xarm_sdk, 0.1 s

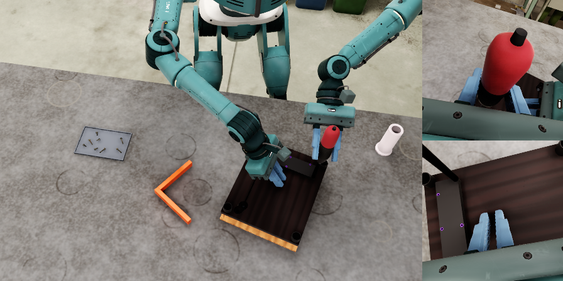R 652 -5 826, 28 47 -83, 87 -50 1, 11. L 663 84 954, 85 -19 -50, -22 -98 1, 34. Base. Camera 1154 -240 1830, -54 6 -84, 10 100 0
right.set_servo_cartesian([651.8, -5.2, 825.7, 179.6, -33.4, 60.1])
right.set_gripper_position(82)
left.set_servo_cartesian([663.1, 84.1, 953.6, 178.9, -60.3, -11.5])
left.set_gripper_position(264)
base.move(0.0, 0.0, 0.0)

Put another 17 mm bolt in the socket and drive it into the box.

right.set_servo_cartesian([651.8, -5.2, 818.8, 179.8, -33.0, 60.1])
right.set_gripper_position(83)
left.set_servo_cartesian([665.8, 84.0, 948.8, 179.8, -59.7, -12.7])
left.set_gripper_position(75)
base.move(-0.1, 0.0, 0.0)
